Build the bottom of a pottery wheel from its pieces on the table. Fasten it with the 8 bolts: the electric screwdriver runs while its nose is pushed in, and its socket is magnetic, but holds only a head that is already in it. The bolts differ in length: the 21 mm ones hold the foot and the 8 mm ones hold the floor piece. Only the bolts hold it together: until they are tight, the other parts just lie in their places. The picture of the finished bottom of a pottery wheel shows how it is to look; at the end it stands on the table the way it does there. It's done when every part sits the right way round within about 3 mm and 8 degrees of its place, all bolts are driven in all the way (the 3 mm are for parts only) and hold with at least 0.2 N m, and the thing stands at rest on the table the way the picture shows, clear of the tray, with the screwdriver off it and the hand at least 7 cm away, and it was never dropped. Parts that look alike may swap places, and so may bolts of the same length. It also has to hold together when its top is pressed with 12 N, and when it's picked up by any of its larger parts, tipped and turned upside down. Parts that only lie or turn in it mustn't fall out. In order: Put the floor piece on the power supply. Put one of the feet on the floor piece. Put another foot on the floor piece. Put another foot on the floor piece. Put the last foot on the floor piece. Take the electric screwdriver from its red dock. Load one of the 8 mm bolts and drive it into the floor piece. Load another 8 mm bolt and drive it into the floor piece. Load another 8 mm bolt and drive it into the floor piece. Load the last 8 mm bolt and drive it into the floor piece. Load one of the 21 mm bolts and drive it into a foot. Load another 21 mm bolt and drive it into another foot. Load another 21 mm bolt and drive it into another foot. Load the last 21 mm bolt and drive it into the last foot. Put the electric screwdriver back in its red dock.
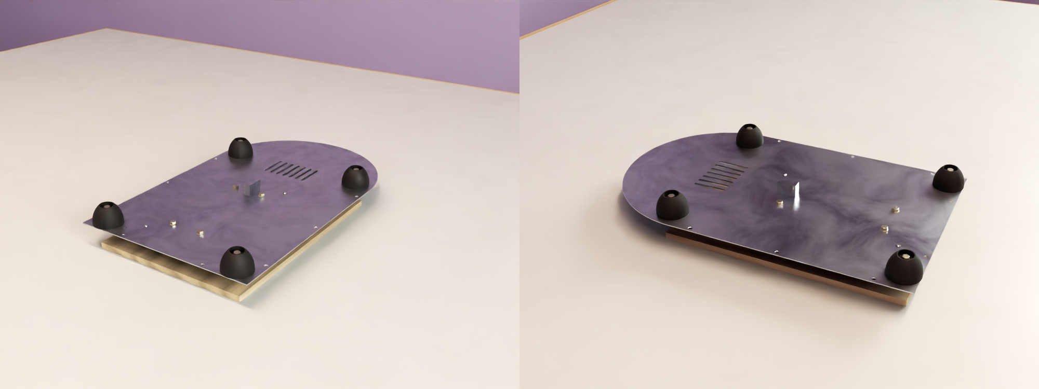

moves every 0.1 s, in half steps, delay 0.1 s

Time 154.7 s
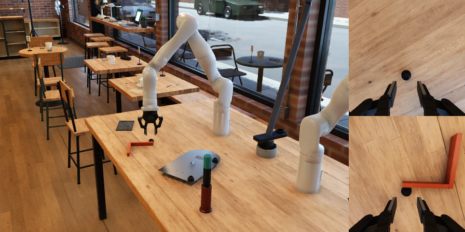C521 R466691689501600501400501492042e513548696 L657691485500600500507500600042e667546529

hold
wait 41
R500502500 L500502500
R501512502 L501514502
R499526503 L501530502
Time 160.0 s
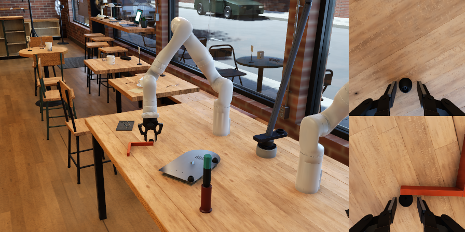C521 R466701689501600501400501492042e506553694 L657702485500600500507500600042e667552519

R500504500 L500502500500500500460
R500504500 L500500500500500500461
hold
hold
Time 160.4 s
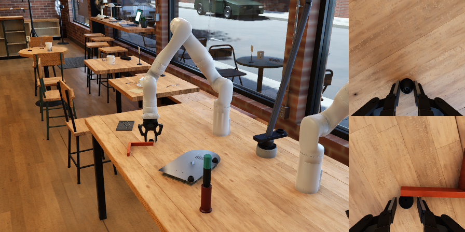C521 R466702689501600501400501492042e505554694 L658703485500600500507500600027e667552519

R500500500500502500460
R500500500500502500460
R500500500500500500460
hold
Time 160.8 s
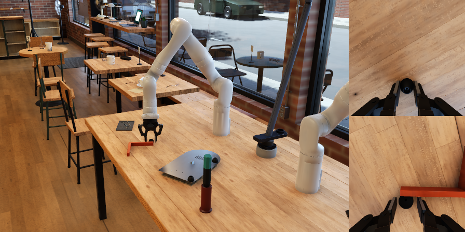C521 R466702689501600500400501493034e505554694 L658703485500600500507500600027e667552519

R500500500500500500472
hold
R500500500
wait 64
L500494500
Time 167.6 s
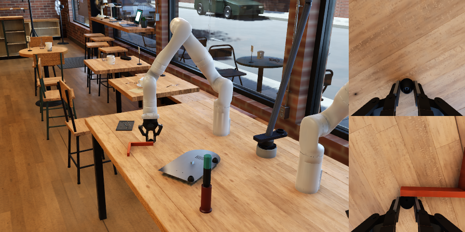C521 R466702689501600501400501492027e505554694 L658703485500600500507500600027e667552519

L500474500
L496448498e504474545
L479426501500496500500
L455420504501494502500
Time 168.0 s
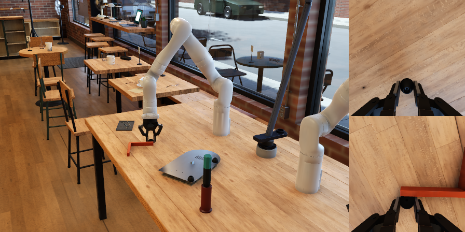C521 R466702689501600500400501492027e505554694 L657695485500600500507500600027e668549523

L429434506500494500500
L409454509503494501500
L398470513503494501500
L395476513500494500500
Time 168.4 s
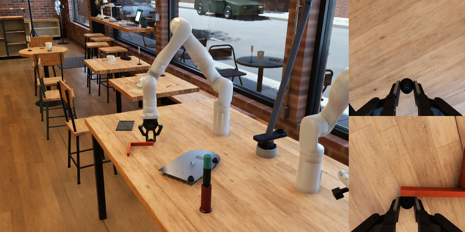C521 R466702689501600501400501492027e505554694 L641682487500600500502500600027e659541533

L391480513500494500500
L392480512500494500500
L393480514501492502500
L395480515501492502500
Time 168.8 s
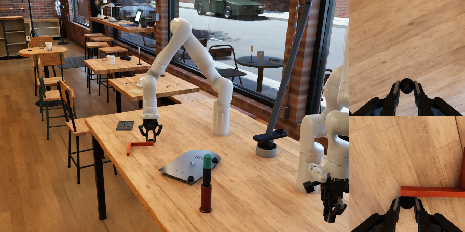C521 R466702689501600501400501492027e505554694 L618678490501600500497500600027e647539534

L396478522500494500500
L397476531500494500500
L401478537500494500500
L406480546501494502500
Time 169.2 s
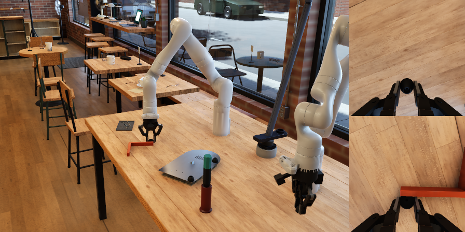C521 R466702689501600501400501492027e505554694 L596673495501600500491500600027e636538535

L410480555501494502500
L417478563500494500500e469494519
L424478570500494500500
L428478577500494500500
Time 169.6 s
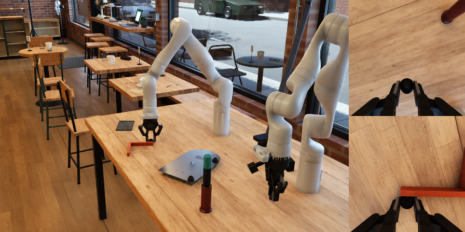C521 R466702689501600501400501492027e505554694 L578668508501600500487500599027e628537539

L431480582501494502500
L437482585501494502500
L442480589500494500500
L444480593500494500500
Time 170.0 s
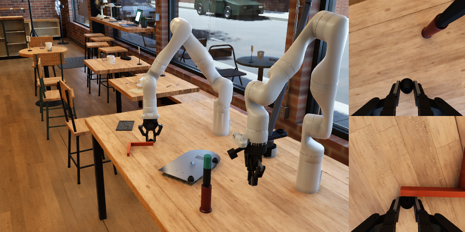C521 R466702689501600501400501492027e505554694 L564664526500600500482500598027e622535545

L446482592500492500500
L443486591501492502500
L439490589502494499500
L437496588502494499500
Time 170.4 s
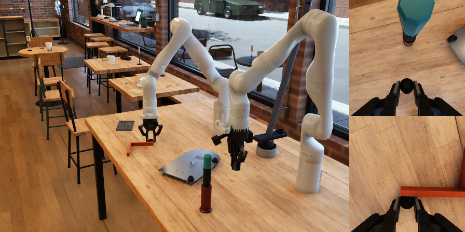C521 R466702689501600501400501492027e505554694 L552660545500600500476500597027e617535551

L433500586500494500500e442516501
L432504584500494500500
L427508580501494502500
L425512577501494502500
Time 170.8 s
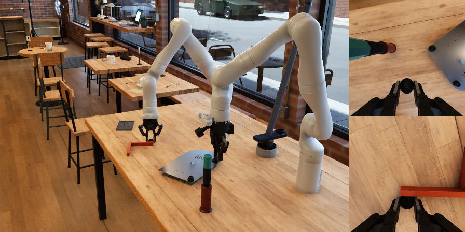C521 R466702689501600501400501492027e505554694 L538661564501600500472500596027e604538552

L423516573500494500500
L419520571498494501500
L417524567498492501500
L414528562501492502500
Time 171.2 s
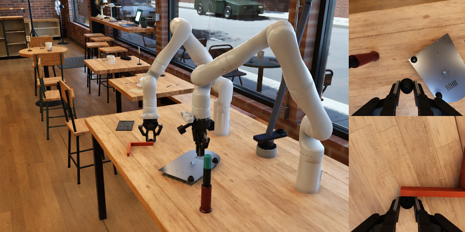C521 R466702689501600501400501492027e505554694 L521664579501600500467500594027e587545556

L416530558501494502500
L416530558501494502500e422556529
L416530561499494503500
L417532556498494501500
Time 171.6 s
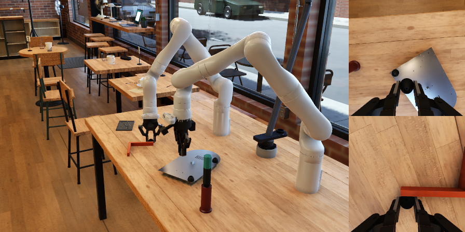C521 R466702689501600501400501492027e505554694 L503671592501600501462500593027e570555562

L424534552500494500500
L434536545501494502500
L449538536499496503500
L464538525499496503500
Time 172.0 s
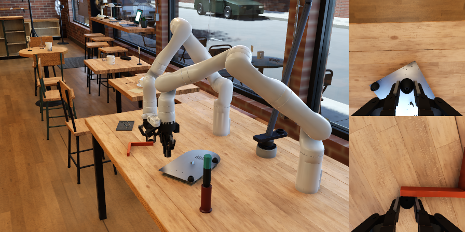C521 R466702689501600501400501492027e505554694 L488678603501600501458500591027e555569571

L480536513
L493530504501498502500
L500518500
L500506500
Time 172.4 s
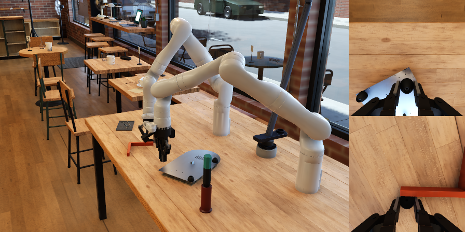C521 R466702689501600501400501492027e505554694 L484685605500600500457500590027e550575575

hold
hold
hold
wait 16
L499506498
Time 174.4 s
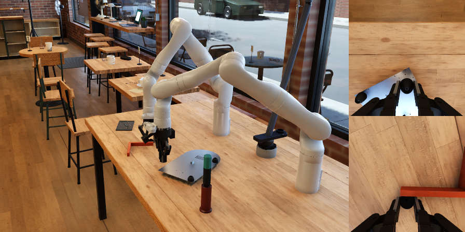C521 R466702689501600501400501492027e505554694 L484685605500600501457499590027e550575575

L498518497
L500528496499498498500
L501532497
L498528501
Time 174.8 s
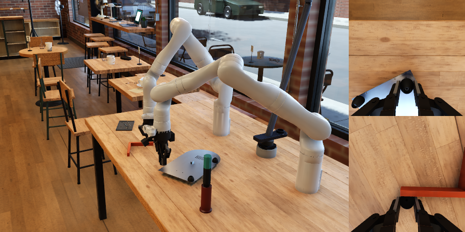C521 R466702689501600501400501492027e505554694 L484689605501600500456500590027e549577575

L500526500
L500518500
L500514500
L502510499
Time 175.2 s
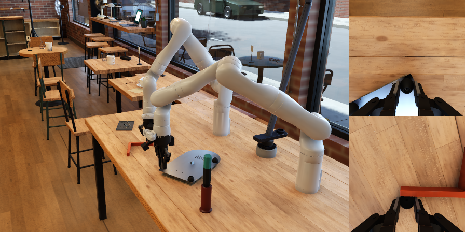C521 R466702689501600501400501492027e505554694 L484694605501600500456500590027e548579575

L502508499
L500504500
hold
L500502500
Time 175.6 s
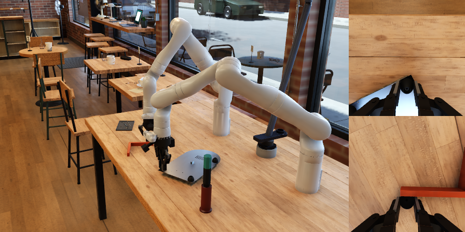C521 R466702689501600501400501492027e505554694 L484696605501600500456500590027e547580575

L500502500
hold
L500502500
L500502500
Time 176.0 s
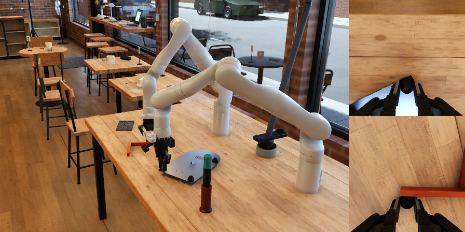C521 R466702689501600501400501492027e505554694 L484696605501600500456500590027e547580575

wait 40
L502500496
Le500500488
hold
L500502500500500500515
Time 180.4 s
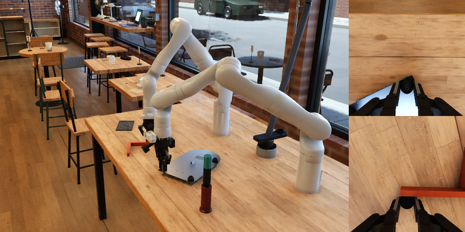C521 R466702689501600501400501492027e505554694 L484696604500600500456500590027e547580574

hold
hold
hold
R501488502 L500490500
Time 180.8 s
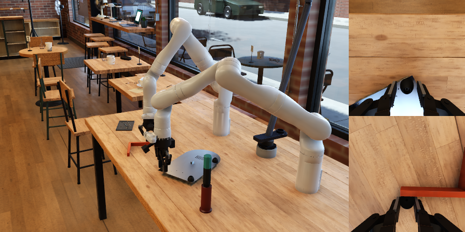C521 R466702689501600501400501492027e505554694 L484696604500600500456500590042e547580574

R499466503 L502468499
R499448503497506499500 L502440496503500501500
R502446499493518497500e532474518 L510420489509500504500
R504448495490528495500 L521414480516500507500
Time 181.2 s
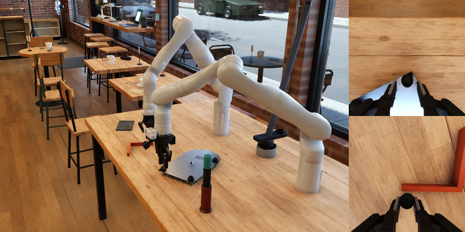C521 R466698690501600500400501493027e509550696 L485692604500600500456500590042e549577573

R507444484488536491500 L532412476523500511500
R510442478487540490500 L541418470530500514500
R514446473487538490500 L545422463537500517500
R516452469489536490500 L545428463539500518500
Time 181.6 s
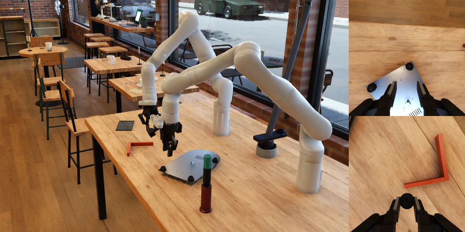C521 R467684687505599491402507519027e516545701 L491672599492598516457482588042e563562558

R516458465491532489500 L543432467542500519500
R516464465491530489500 L541438470542502519500
R515468467492530491500 L538442470542502519500e587510374
R516468465492530491500 L536444471545500519500
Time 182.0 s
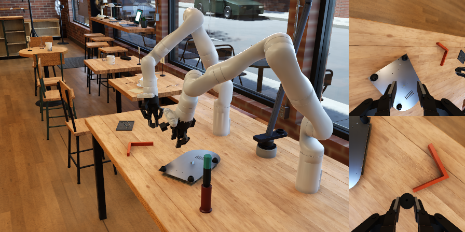C521 R471675680509598482410516542027e521542702 L500657592479588542462453579042e584554535

R518466461493530488500 L534444472548500520500
R518464461492532486500 L533444470549500522500
R517462459493534485500 L533442473550500524500
R517462459493534485500 L532440476551502522500
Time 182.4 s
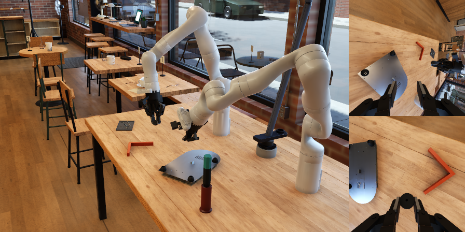C521 R474668672511596474424525560027e526540702 L507645586467567567471426560042e602561509

R519464458493534485500e521494492 L528438488552502524500
R519464458495534484500 L520440502552500524500
R519462458495534484500 L506454522549500522500
R519462458495534484500 L491472536544500522500
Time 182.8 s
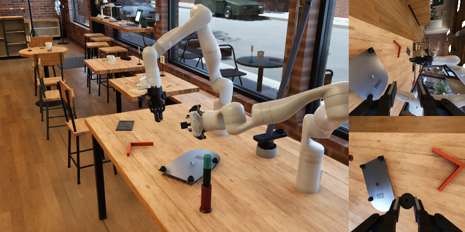C521 R478660663514593467445535576027e530538701 L513633583459533585486406530042e615585486

R520464457497532483500 L485488540539502518500
R518462456496532482500 L484494531530500514500
R519462458496534482500 L491498520520500509500
R519462458498534482500
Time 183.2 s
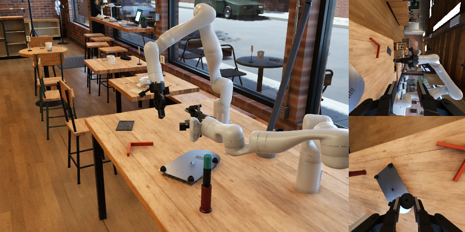C521 R482652654516591461470542585027e534537701 L511629590457504590498400504042e611614476

R520462457498532482500 L498500501
R518462456497532480500
R518464456499532479500
R520462457501532478500
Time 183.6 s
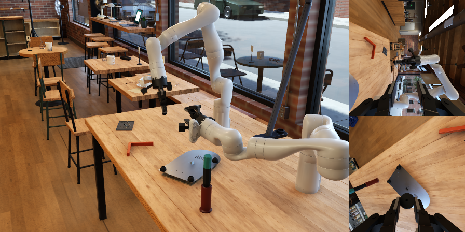C521 R486644645518587455498546589027e538536701 L510628591457500590500400500042e609620475

R520460457500532481500
R520460457500532481500
R518460456501530478500
R519462458503530477500
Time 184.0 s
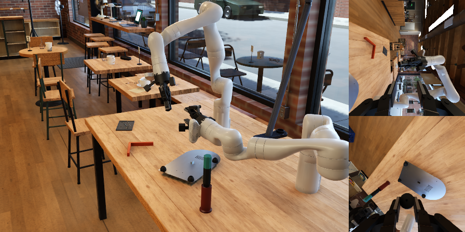C521 R490636636519585451523544587027e542535701 L510628591457500590500400500042e609620475

R519462455503532477500
R519462455504532479500
R519462455504532479500
R521464454503530477500
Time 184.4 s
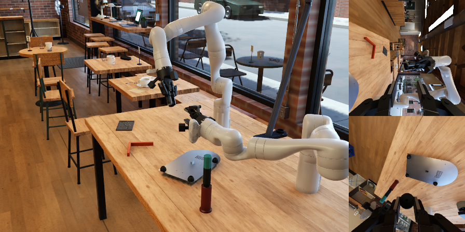C521 R494627626521583448552535577027e544535700 L510629591457500590500400500042e609620475

R520468452504530479500
R522476449504530479500
R525492445505530478500
R521504447505530478500
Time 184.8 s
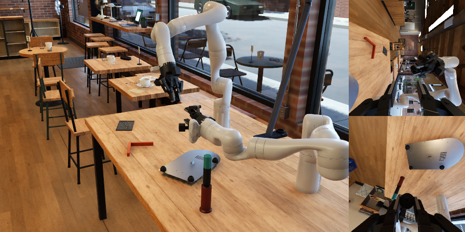C521 R498621617522581446571525566027e546535698 L510629591457500590500400500042e609620475

R520520452505530478500
R517532459506530480500e506508471
R513538468506526482500
R510532478503520486500
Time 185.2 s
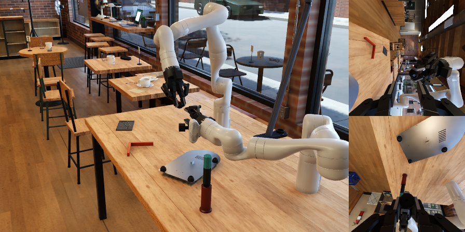C521 R503624605522580445588507546027e547536692 L510629591456500590500400500042e609620475

R504516488502512492500
R504508495
hold
R500500500
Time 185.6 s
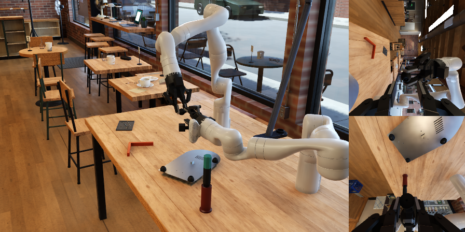C521 R505628602523580444593500537027e546537689 L510629591456500590500400500042e610620475

hold
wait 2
R500500500500502500500
hold
hold
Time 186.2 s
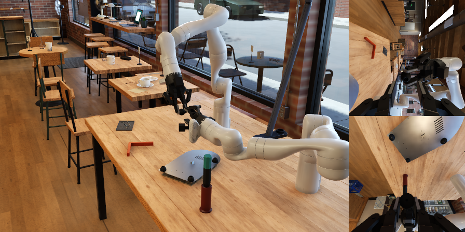C521 R505628602522580444593500537027e547537689 L510629591456500590500400500042e610620475

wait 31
L499500503
L496502512
L490504522
L487504529
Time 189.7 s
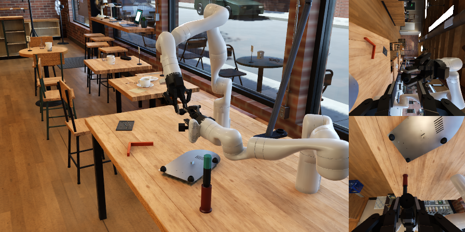C521 R505628602522580444593500537027e547537690 L510629592456500590500400500042e609620475

L486502527
L489500523
L492500517
L493500511
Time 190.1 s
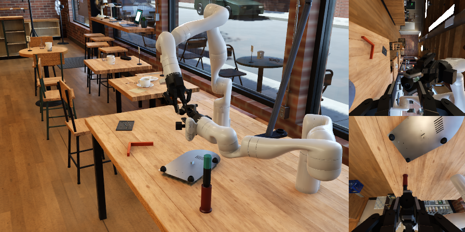C521 R505628601522580444593500537027e547537690 L507629597457500590500400500042e603621477

L496500509
hold
hold
L500500500500500500460
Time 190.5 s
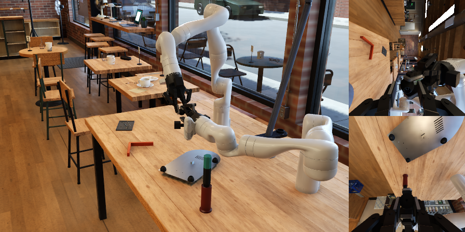C521 R505628602522580444593500537027e547537690 L506629599457500590500400500042e601622478

L500500500500500500460
L500500500500500500460
L500500500500500500460
R500498500503500501500 L500500500
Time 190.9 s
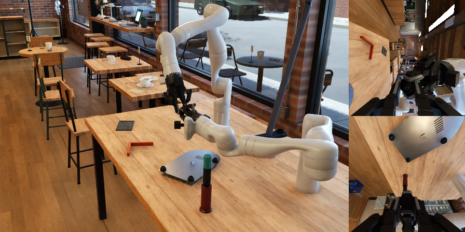C521 R505628602522579443593500537027e547537690 L506629599457500590500400500027e601621478

hold
hold
hold
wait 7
R500500500500500500515
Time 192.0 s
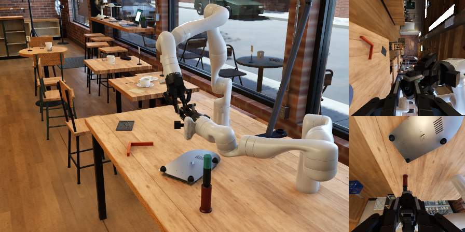C521 R505628602522580444593500537027e547537689 L506629599457500590500400500026e601622478

hold
hold
hold
R499498503
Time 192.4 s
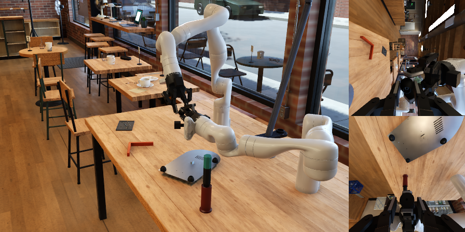C521 R505628602522580444593500537042e547537689 L506629599457500590500400500026e601622478

R496486512
R488468526500500500508
R476464550500496504500
R464476571504490510500
